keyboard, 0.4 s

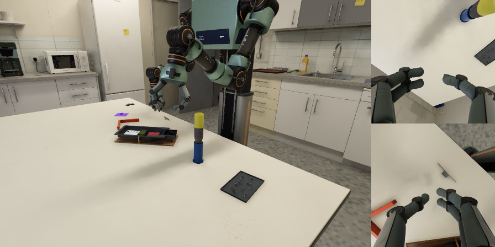R -185 378 1296, 6 100 4, 98 -5 -20, 14, tips 0 -16 146, 12 15 147, -12 15 147. L -59 195 665, -19 97 -18, 97 16 -17, 32, tips 0 26 130, 12 -24 131, -12 -24 131. Base. Camera 1221, 0 35 94, 100 0 0

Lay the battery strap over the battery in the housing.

R> d16 f4 w20 k1 q17 l1
